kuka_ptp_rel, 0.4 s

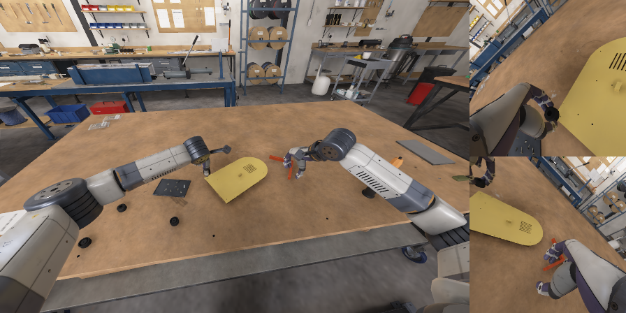R joints 39 61 -31 115 56 -76 28, 542 -307 143, 0 0 -100, 98 18 0, 48, tips 15 16 125, 24 78 125, 6 78 126, -10 40 66, -21 39 59. L joints 74 21 -82 85 41 -77 70, 651 43 85, -1 0 -100, -100 -6 1, 25, tips 15 -26 124, 24 -66 126, 6 -65 125, -10 -43 56, -22 -42 51. Torso joints 628. Base. Head -8 40. Camera 134 -12 589, 76 -11 -64, -14 -99 0

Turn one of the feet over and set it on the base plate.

R: GRIP(47.7)
L: PTP_REL {A1 -1.54, A2 -0.33, A3 -0.51, A4 -1.17, A5 -1.40, A6 1.57, A7 0.24}
L: GRIP(10.2)
